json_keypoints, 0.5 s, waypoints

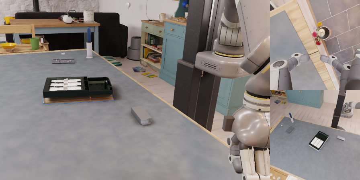R 547 -514 102, 5 -1 -100, 86 -51 5, 30, tips 0 -28 158, 30 124 157, 0 25 160, -30 123 158. Base. Camera 795 -981 490, -78 50 -37, 53 85 5
{"arm": {"points": [540.7, -513.0, 222.0, 525.3, -501.8, 100.9, 568.1, -527.1, 103.4], "thumb": [0.0, -27.8, 157.8], "index": [30.3, 124.4, 157.2], "middle": [0.0, 25.3, 160.4], "ring": [-30.3, 123.4, 158.3]}, "base": [0.0, 0.0, 0.000]}

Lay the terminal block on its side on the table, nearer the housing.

{"arm": {"points": [539.7, -513.4, 222.7, 524.6, -502.4, 101.6, 567.1, -527.5, 104.1], "thumb": [0.0, -27.6, 158.3], "index": [30.3, 124.8, 156.9], "middle": [0.0, 25.1, 160.4], "ring": [-30.3, 125.0, 156.7]}, "base": [-101.8, 0.0, 0.000]}
